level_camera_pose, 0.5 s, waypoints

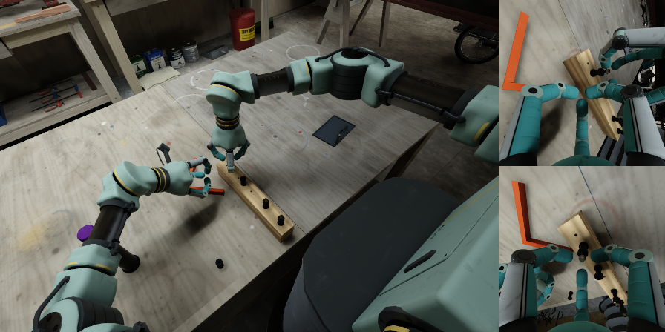R -84 563 461, -7 100 -5, 92 4 -39, 30, tips 0 -23 132, 20 11 133, -20 12 133. L -150 568 417, 55 64 53, 46 -77 45, 12, tips 0 14 133, 12 -7 132, -12 -7 132. Base. Camera 661, -4 78 62, 100 5 0
R479641365493600495592504461030t500500500i500500500m500500500 L463642354555564553546423545012t500500500i500500500m500500500 B500500500

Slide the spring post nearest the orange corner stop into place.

R479649366500600500583500444030 L463642354555564553546424545012
